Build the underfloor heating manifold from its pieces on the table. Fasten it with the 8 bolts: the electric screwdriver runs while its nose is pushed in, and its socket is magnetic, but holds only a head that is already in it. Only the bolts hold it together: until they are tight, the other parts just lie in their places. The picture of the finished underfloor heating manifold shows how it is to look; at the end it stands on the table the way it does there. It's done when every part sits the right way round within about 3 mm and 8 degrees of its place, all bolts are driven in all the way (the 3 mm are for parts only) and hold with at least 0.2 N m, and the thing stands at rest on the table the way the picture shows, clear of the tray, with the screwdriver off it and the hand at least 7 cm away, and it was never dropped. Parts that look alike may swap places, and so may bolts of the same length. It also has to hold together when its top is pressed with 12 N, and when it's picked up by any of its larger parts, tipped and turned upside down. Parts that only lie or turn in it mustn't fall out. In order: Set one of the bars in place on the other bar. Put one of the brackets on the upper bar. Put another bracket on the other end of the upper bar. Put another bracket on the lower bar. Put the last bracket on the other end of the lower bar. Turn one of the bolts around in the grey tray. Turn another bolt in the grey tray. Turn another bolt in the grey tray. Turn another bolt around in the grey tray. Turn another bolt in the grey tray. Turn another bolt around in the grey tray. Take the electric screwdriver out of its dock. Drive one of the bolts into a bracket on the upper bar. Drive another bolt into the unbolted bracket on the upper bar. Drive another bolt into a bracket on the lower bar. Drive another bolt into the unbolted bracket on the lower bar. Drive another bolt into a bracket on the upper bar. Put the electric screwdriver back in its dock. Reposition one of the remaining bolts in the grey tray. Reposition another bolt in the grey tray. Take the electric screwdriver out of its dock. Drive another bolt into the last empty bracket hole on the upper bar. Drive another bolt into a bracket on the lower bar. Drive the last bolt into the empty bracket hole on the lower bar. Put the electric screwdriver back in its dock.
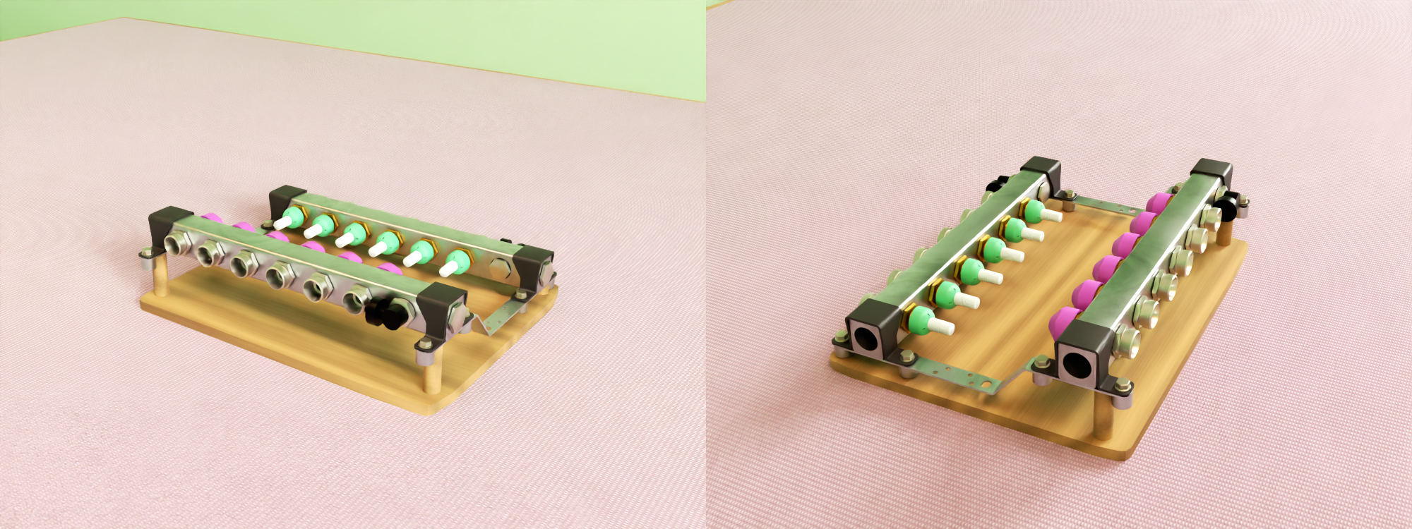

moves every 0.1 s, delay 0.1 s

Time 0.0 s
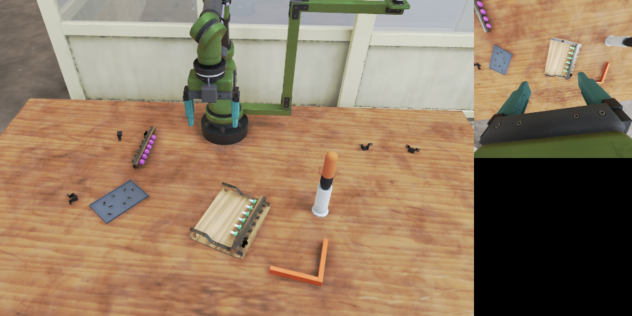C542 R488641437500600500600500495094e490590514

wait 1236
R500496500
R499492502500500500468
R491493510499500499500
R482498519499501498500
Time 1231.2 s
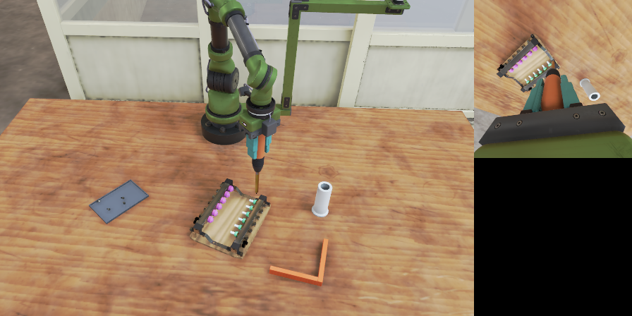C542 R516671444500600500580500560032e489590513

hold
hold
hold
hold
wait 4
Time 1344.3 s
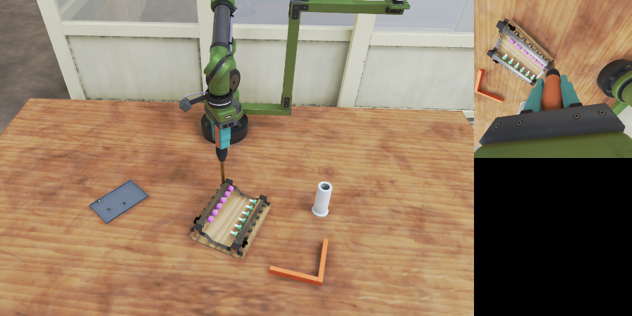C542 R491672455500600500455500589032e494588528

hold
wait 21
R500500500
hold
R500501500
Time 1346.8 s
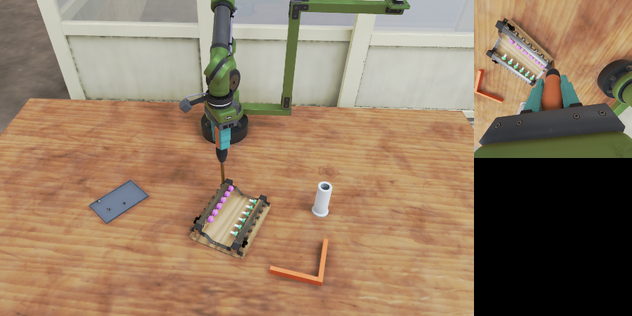C542 R491672455500600500455500589032e494588528

R501501500
R501501500
hold
hold
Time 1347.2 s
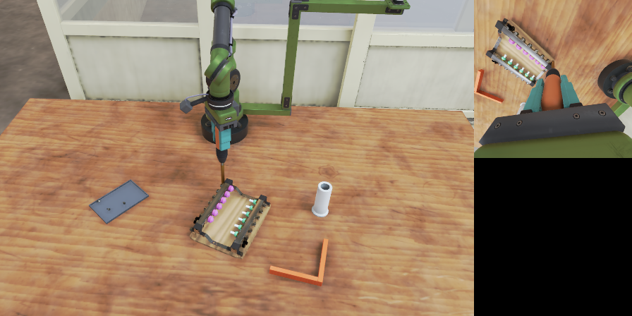C542 R491673455499600500455500589032e494588528

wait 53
R500501500
R500502499
R500503499
R500504499
R500504500
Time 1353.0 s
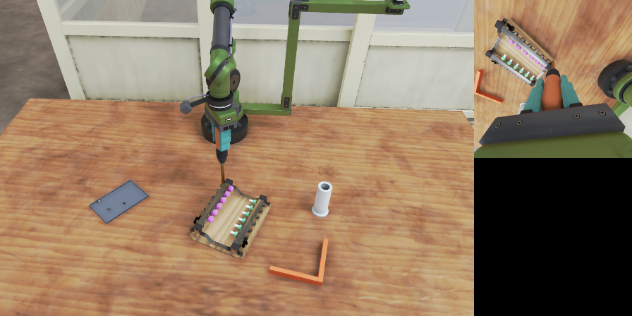C542 R491673455500600500455499589032e493588527

hold
hold
hold
hold
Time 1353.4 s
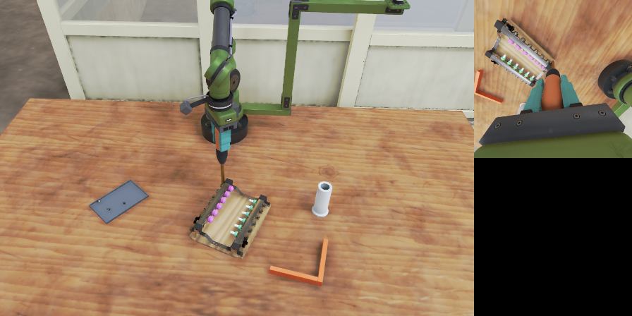C542 R491673455500600500455500589032e493588527

hold
hold
hold
hold
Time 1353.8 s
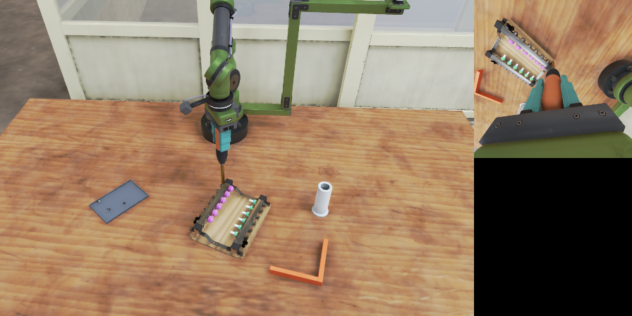C542 R491673455500600500455500589032e493588527

hold
hold
hold
hold
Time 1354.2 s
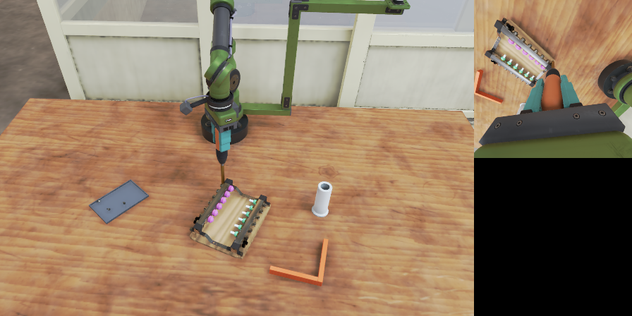C542 R491673455500600500455500589032e493588527

hold
hold
hold
hold
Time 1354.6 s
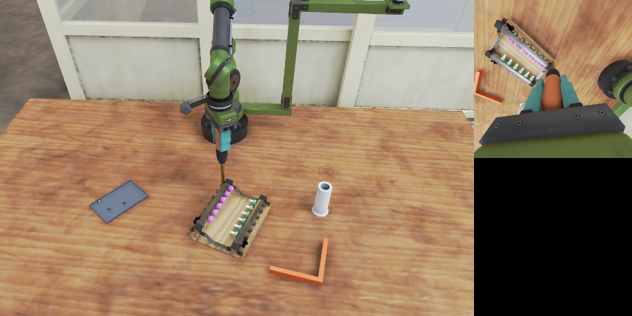C542 R491674455500600500455500589032e493588527

hold
hold
hold
hold
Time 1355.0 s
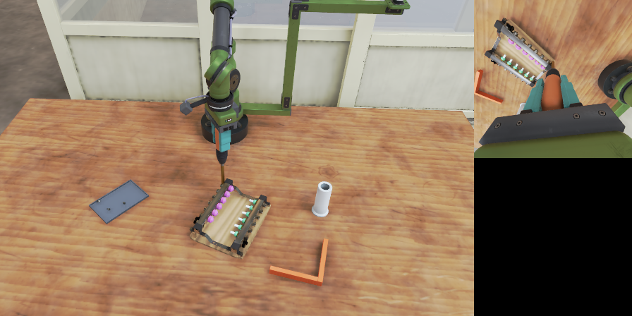C542 R491674455500600500455500589032e493588527

hold
R500502501
hold
hold
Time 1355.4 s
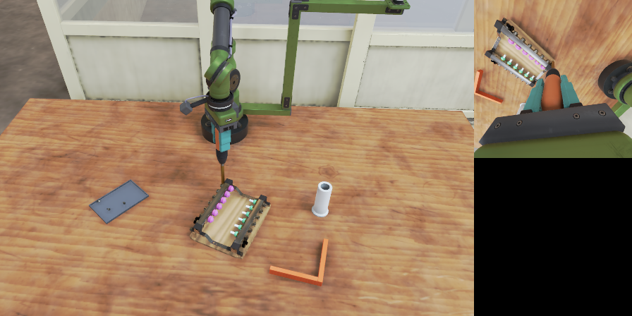C542 R491674455500600500455500589032e493588527

R500503500
hold
R500503500
hold
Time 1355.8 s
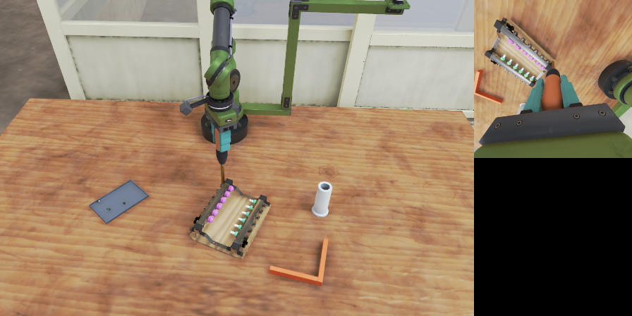C542 R491674455500600500455500589032e493588527

hold
hold
hold
hold
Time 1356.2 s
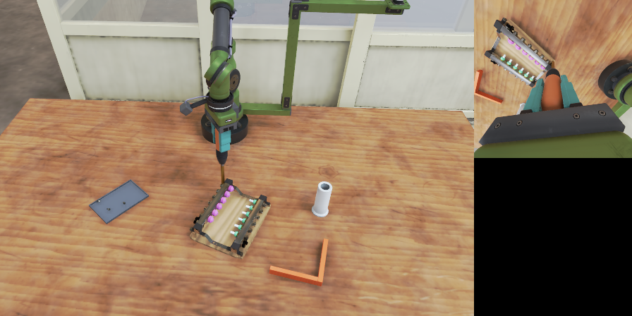C542 R491674455500600500454500589032e493588527

hold
R499503500
hold
hold
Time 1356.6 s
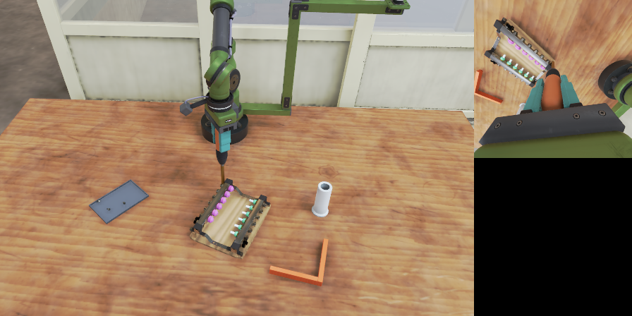C542 R491674455500600500455500589032e493588527

hold
hold
hold
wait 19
R500500500
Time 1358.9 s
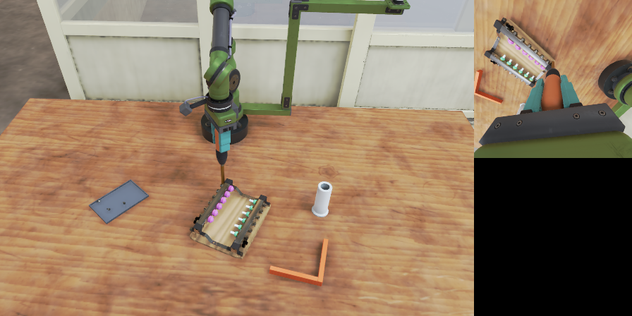C542 R491674455500600500455500589032e493588527

R500494500500498500500
R499491500500496500500
R499493500
hold
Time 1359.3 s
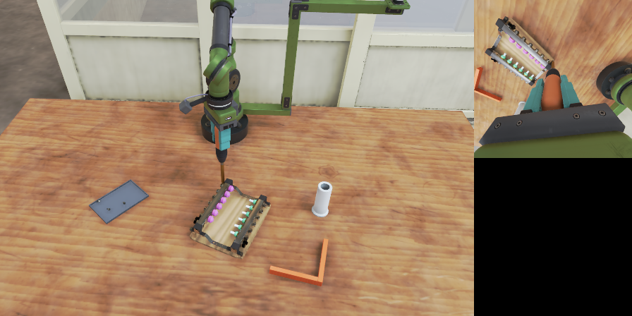C542 R491672455500600500452500587032e494588528

hold
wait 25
R500498500
R501494500
R501489499
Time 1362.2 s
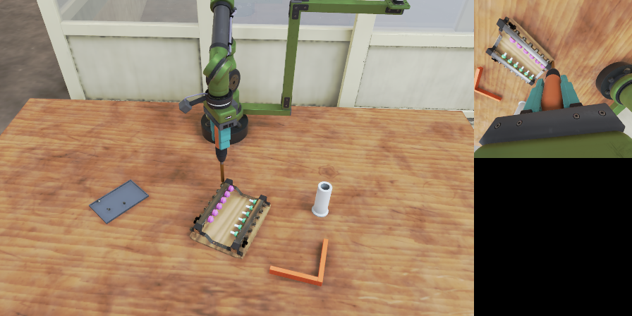C542 R491671455500600500452500588032e494588528

R501486499
R500484500
R499486500
R499491500
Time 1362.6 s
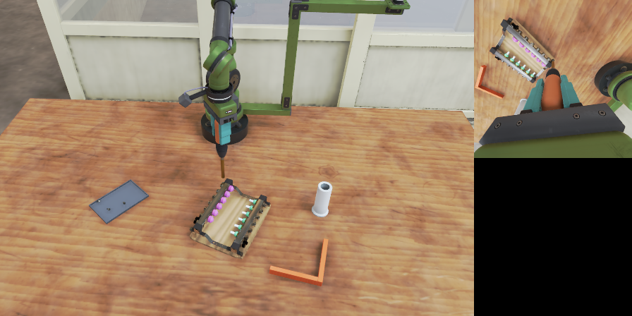C542 R491665455500600500452500587032e495588530

R500496500
hold
hold
R500499500
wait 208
R500498500
R502494500
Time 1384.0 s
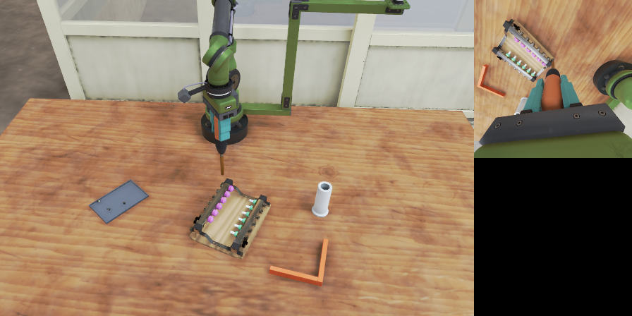C542 R491664455500600500452500587032e495588530

R505488499500501500500
R513482497500504500500
R522477494500507500500
R534477490500510500500
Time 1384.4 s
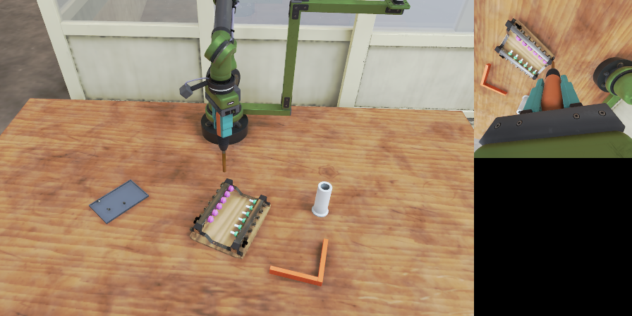C542 R495658454500600500455500589032e495588530

R542479488500512500500
R546483488499513500500
R548486488499514500500
R549489487500515500500
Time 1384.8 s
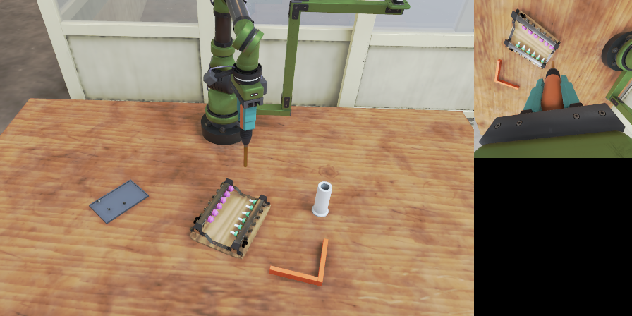C542 R513650449499600500472500596032e492589522

R549492486500515499500e489507460
R549495485499515499500
R550496485499515499500
R551498486500514500500
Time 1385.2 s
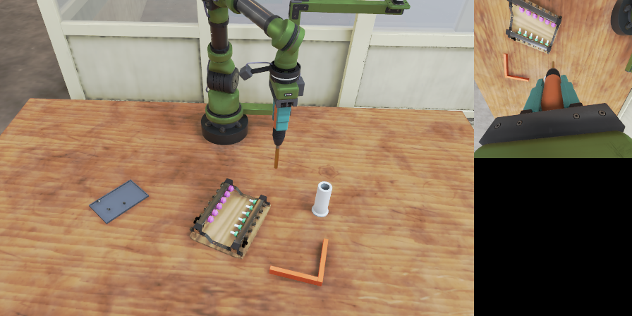C542 R534647443499600500494500600032e490593504

R550499486500514500500
R546503487500514500500
R542507489499513499500
R532511491499510499500
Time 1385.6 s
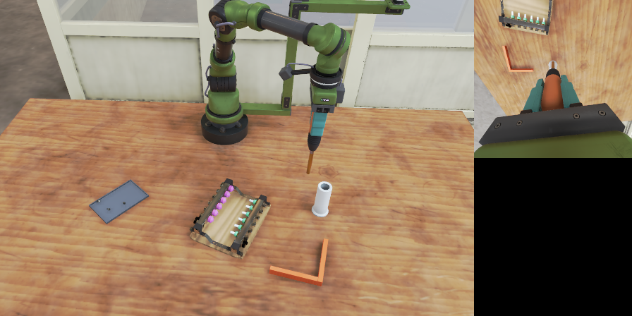C542 R557649437499600500516500599032e500601489

R521513494500507500500
R510511497500503500500
R503508498
R500504499
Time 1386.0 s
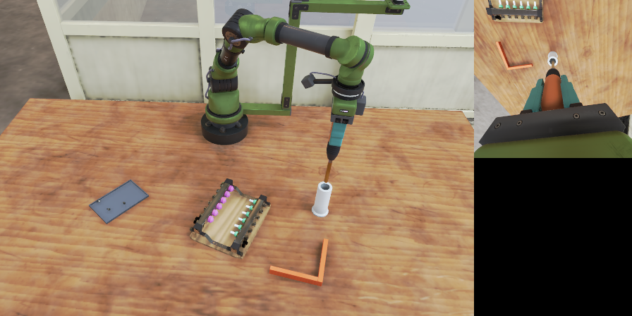C542 R563653435499600500523500597032e504604485

hold
hold
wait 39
R500501500
R500507501
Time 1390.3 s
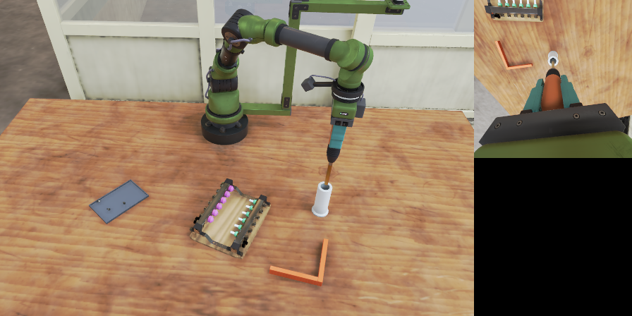C542 R563654435499600500522500597032e504604485

R500515501
R500524500
R500531500
R500532501e494505492
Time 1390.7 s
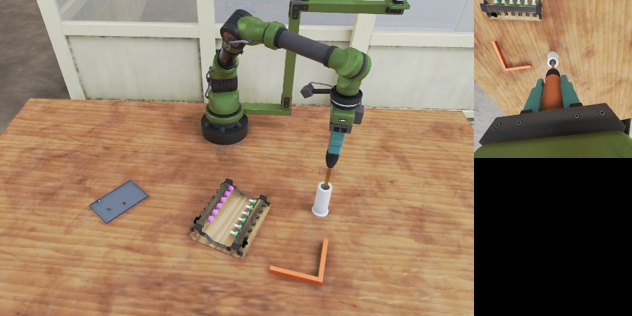C542 R563662435499600500522500597032e503605484

R500530501
R499527500
R499523500
R500516500
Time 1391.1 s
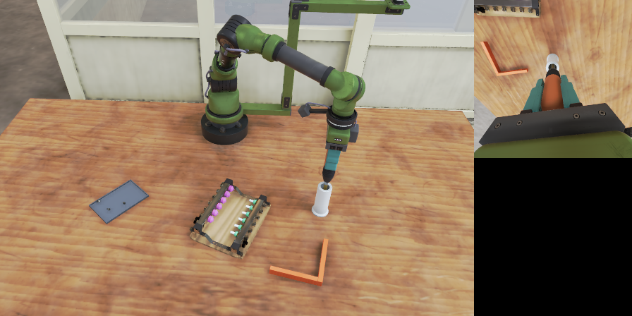C542 R562676435499600500522500597032e501607481

R500510500
R500507500
R500505500
R500503500
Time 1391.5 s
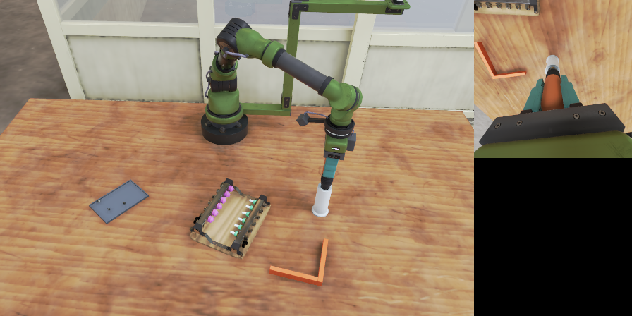C542 R562680435499600500523500597032e501608480

R500502500
hold
R501501501500501500524
hold
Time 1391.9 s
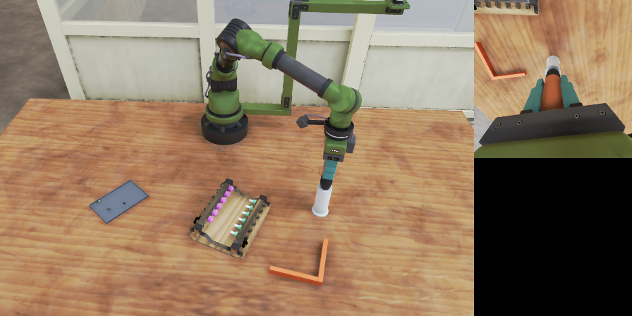C542 R562681435499600500523500597032e501608480

hold
hold
hold
hold
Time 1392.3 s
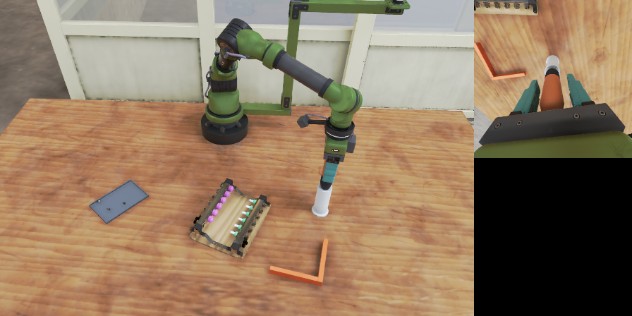C542 R563681435499600500523500597056e501608480

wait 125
R500499500
R499494500
R499487499
R500475499
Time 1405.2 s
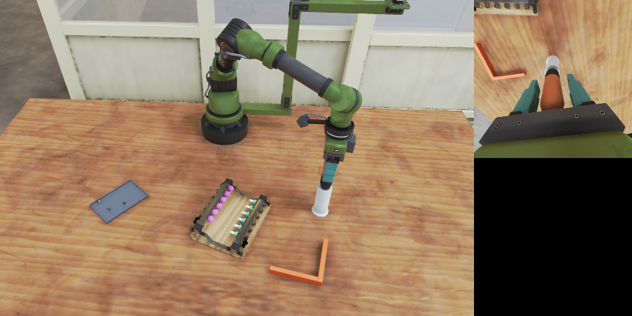C542 R562678435499600500523500597056e501607481

R500465500
R495458500500503500500
R487457501500509500470
R472472501500520500500
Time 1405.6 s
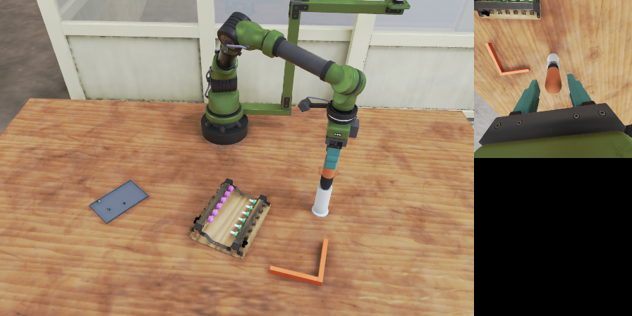C542 R561664435499600500527501596056e501603486

R458490501500530500500
R451502502500535500500
R451507502500536500500e479486524
R453509502500536500500
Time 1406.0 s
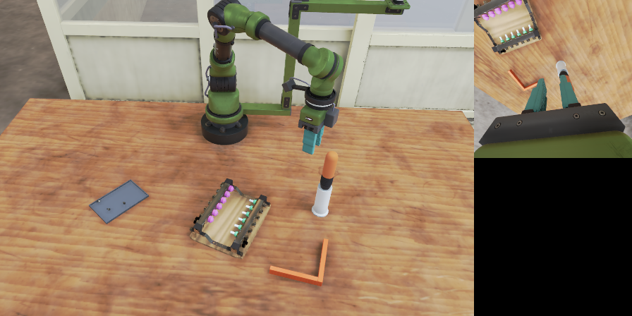C542 R543660436500600500565501576026e492596496

R454510502500535500500
R455510502500535500500
R455512501500535500500
R456513501501535500500
